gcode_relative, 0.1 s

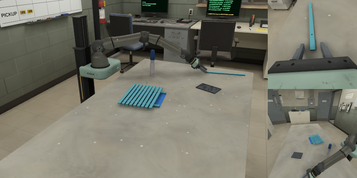R 855 331 19, 80 16 -58, 20 -98 0, 50. Base. Camera 1150 -1594 725, -41 81 -42, 90 44 -2

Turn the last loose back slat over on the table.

G4 P0
